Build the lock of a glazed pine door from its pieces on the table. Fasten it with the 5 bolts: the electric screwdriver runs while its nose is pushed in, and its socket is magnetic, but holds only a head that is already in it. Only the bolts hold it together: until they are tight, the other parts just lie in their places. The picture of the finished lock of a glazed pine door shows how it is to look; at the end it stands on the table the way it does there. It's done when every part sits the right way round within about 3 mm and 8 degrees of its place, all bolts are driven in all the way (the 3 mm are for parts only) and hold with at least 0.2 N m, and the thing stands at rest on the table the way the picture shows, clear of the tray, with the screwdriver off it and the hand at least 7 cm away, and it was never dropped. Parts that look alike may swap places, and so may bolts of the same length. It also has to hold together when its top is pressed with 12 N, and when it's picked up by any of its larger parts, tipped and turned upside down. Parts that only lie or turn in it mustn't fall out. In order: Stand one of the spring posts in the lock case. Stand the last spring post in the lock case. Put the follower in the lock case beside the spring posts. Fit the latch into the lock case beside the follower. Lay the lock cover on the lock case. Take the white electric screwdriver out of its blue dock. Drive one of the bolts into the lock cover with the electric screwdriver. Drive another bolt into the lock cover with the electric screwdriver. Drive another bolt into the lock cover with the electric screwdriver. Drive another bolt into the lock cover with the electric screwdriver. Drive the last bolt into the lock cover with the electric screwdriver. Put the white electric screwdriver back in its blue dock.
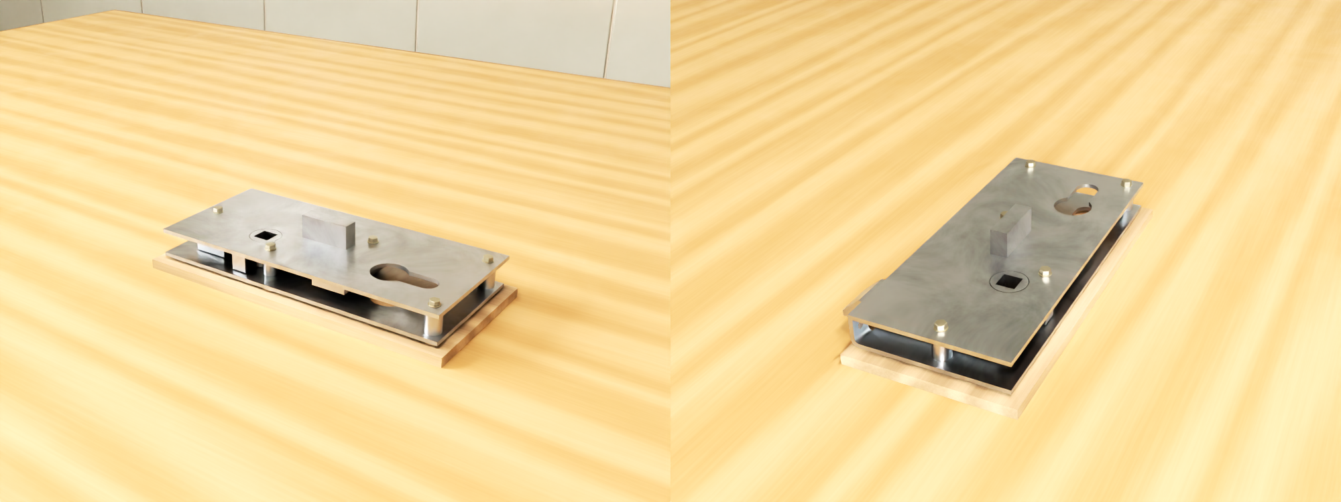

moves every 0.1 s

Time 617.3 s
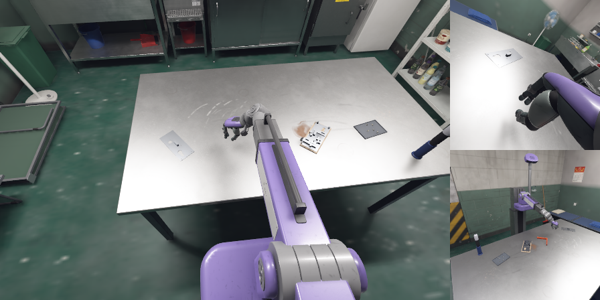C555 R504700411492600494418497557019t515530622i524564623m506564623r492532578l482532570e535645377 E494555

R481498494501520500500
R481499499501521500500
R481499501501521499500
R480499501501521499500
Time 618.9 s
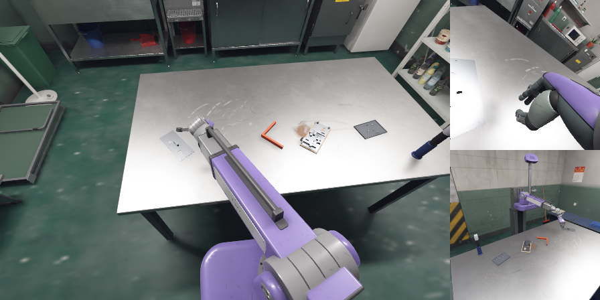C555 R469701414496600502515499599019t515530622i524564623m506564623r492532578l482532570e485645363 E494555

R470501505500521500500
R469502504500521500500
R469503504500521499500
R468503504499521499500
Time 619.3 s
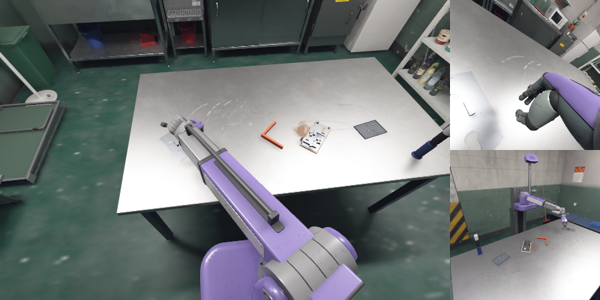C555 R458702416498600503542499591019t515530622i524564623m506564623r492532578l482532570e468646366 E494555

R466503504499522499500
R464504503499522500500
R464505502499520500500
R466506502498518500500
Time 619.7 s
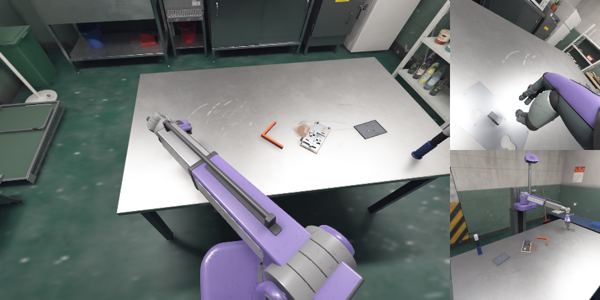C555 R445704417499600502565499576019t515530622i524564623m506564623r492532578l482532570e448648372 E494555

R471505501498515500500
R479503500499511499500
R489501499500507500500
R495500499500503500500
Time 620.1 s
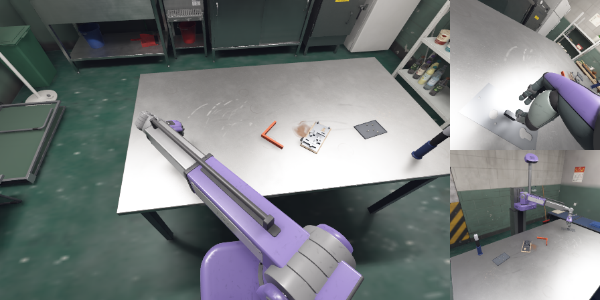C555 R437705418500600501575500566019t515530622i524564623m506564623r492532578l482532570e436650377 E494555

hold
hold
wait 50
R501499499
R501501498
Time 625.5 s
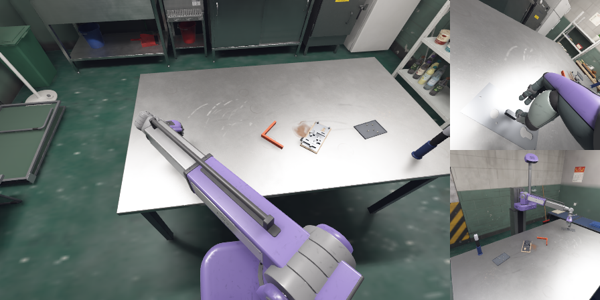C555 R437705418500600500575500566019t515530622i524564623m506564623r492532578l482532570e435650377 E494555

R500505497
R498509496
R497512495500499500500
R498514495
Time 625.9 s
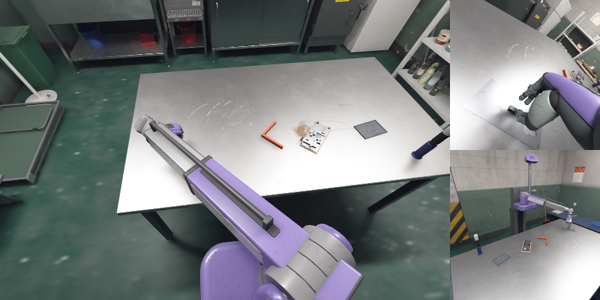C555 R436709416500600500574500567019t515530622i524564623m506564623r492532578l482532570e435653376 E494555

R499514495
R500513496
R500511497
R501508499
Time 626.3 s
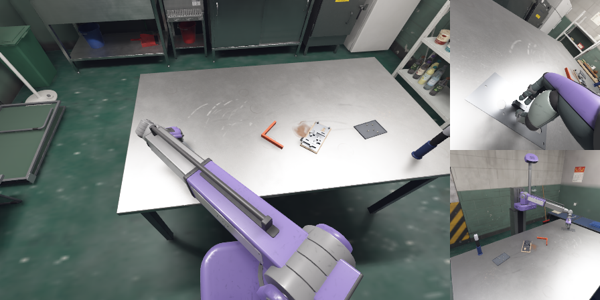C555 R436715415500600500574500567019t515530622i524564623m506564623r492532578l482532570e434657375 E494555

R500505500
R501503500
hold
R501500499500499500500
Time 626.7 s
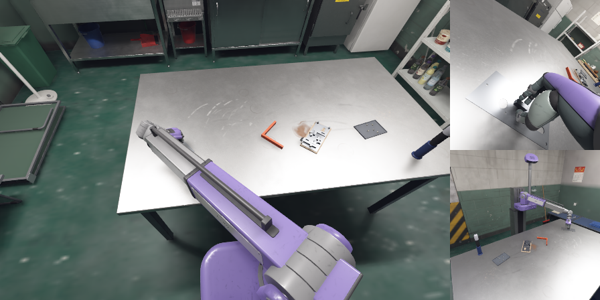C555 R436716415500600500574500567019t515530622i524564623m506564623r492532578l482532570e434659375 E494555

Ri500498500m500499500
Rt500503500i500494499m500496500
Rt500504500i500494499m500495500
Rt500504500i500495499m500495500
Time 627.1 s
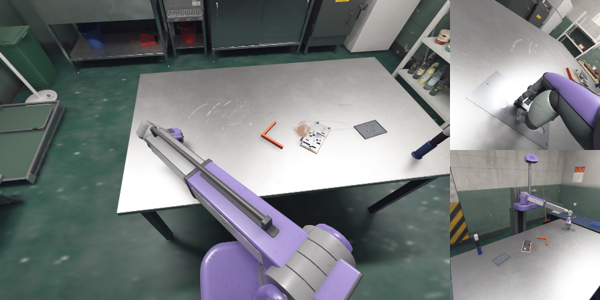C555 R436716415500600500574500568013t515533622i524560622m506561623r492532578l482532570e434659374 E494555

Rt500504500i499500500m500500499
Rt500504500i500501500
hold
Rt500504500i500501500
Rt500504500i500503500m500501500
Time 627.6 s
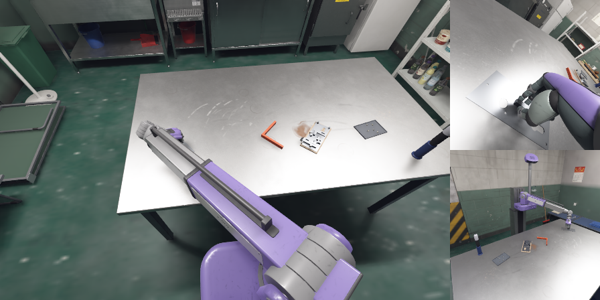C555 R435716415500600500574500568008t515538622i524561622m506562622r492531578l482532570e434659374 E494555

hold
Rt500500499
Rt500503498i500499500m500498499r500499497l500500498
Rr500499496l501499497
Rm500498500r500499496l501499496
Rr500499496l501499496
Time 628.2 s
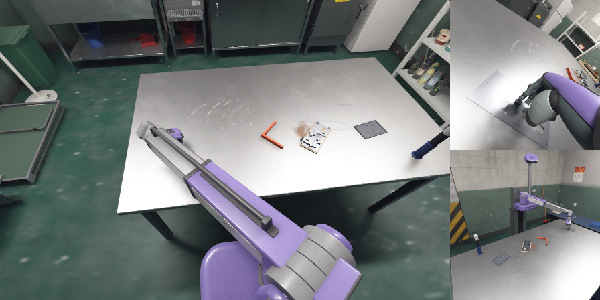C555 R436716415500600500574500568008t515539621i524562623m506561622r492530575l483531567e434659374 E494555

Rr500499496
Rr500499496
hold
hold
Rr500500498l501500500
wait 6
Rm500499499
hold
hold
hold
hold
hold
R501499500t501508497i499497499m500496498r500500498
R501499501500500501500t502514494i499494498m500493497r500500496l500500498
Rt502514494r500499496l501500497
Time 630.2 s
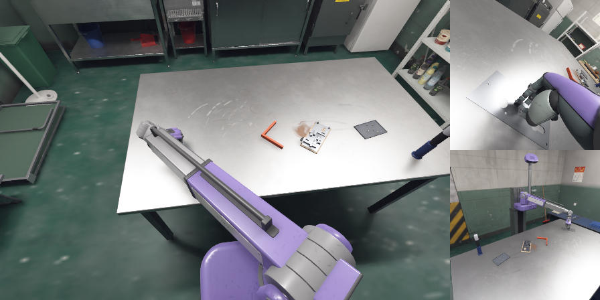C555 R435716415500600500574500568002t516542620i523560622m506559621r492530569l483531562e434659375 E494555

R501498500i499495499r500499496l501500497
R501496500r500500496l501500497
R501494500t501509496r500500496l500500497
R501491500
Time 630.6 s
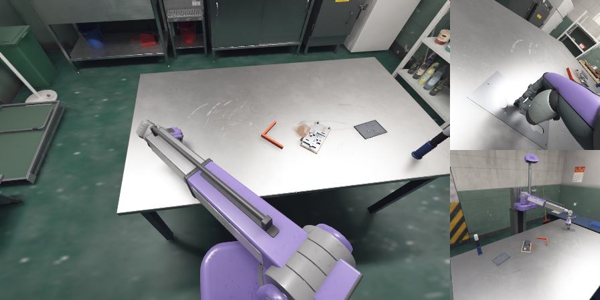C555 R436715415499600500574500568000t516546619i523559622m506558621r492529564l484531558e434658375 E494555

R501488500t500506498i500496499m499495498l500500498
R502487500t501508496m499497499
R502487500t501506497r500500499
R502490499
